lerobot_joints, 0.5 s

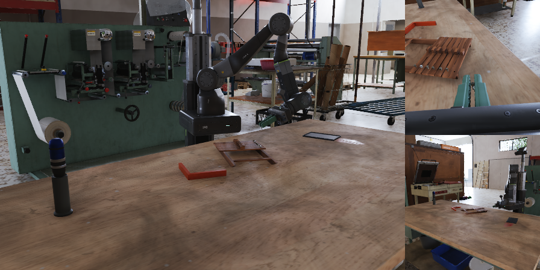R joints -50 60 100 -42 80 -15, 421 122 82, 9 -91 -41, -99 -11 1, 6. Torso joints 439. Base. Camera 1902 -624 420, -93 29 -23, 30 95 -1
{"j1.pos": -49.6, "j2.pos": 60.4, "j3.pos": 99.8, "j4.pos": -42.0, "j5.pos": 79.6, "j6.pos": -14.7, "grip.pos": 5, "t1.pos": 438.7, "forward.pos": 0.0, "left.pos": 0.0, "turn_left.pos": 0.0}

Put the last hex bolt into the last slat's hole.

{"j1.pos": -47.7, "j2.pos": 66.0, "j3.pos": 112.2, "j4.pos": -65.3, "j5.pos": 75.2, "j6.pos": -1.5, "grip.pos": 0, "t1.pos": 438.8, "forward.pos": 0.0, "left.pos": 0.0, "turn_left.pos": 0.0}
